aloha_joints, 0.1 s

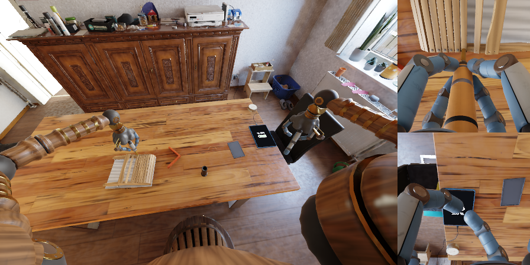R joints 92 83 -101 104 80 -81 -32, 518 -632 318, 0 -1 -100, 70 71 0, 9, tips 0 -15 163, 146 0 158, 0 14 163, -146 0 158. L joints 57 75 -109 89 76 -72 -14, 677 365 179, -3 -1 -100, -63 78 1, 23, tips 0 21 179, 23 -1 179, 0 -22 179, -20 0 178. Torso joints 515. Base. Camera 110 -13 992, 61 -9 -79, -14 -99 0
[0.988, 1.307, -1.896, 1.561, 1.322, -1.263, -0.236, 0.12, 0.000, 0.021, 0.179, 0.023, -0.001, 0.179, 0.000, -0.022, 0.179, -0.020, 0.000, 0.178, 1.602, 1.451, -1.756, 1.815, 1.402, -1.414, -0.552, 0.05, 0.000, -0.015, 0.163, 0.146, 0.000, 0.158, 0.000, 0.014, 0.163, -0.146, 0.000, 0.158, 0.515, 0.000, 0.000, 0.000]

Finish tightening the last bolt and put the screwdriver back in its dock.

[0.982, 1.282, -1.907, 1.533, 1.306, -1.246, -0.248, 0.04, 0.001, 0.005, 0.170, 0.000, 0.000, 0.165, 0.002, 0.002, 0.165, -0.001, 0.001, 0.166, 1.599, 1.451, -1.756, 1.814, 1.403, -1.415, -0.551, 0.05, 0.000, -0.015, 0.163, 0.145, 0.000, 0.158, 0.000, 0.015, 0.163, -0.146, 0.000, 0.158, 0.514, 0.000, 0.000, 0.000]
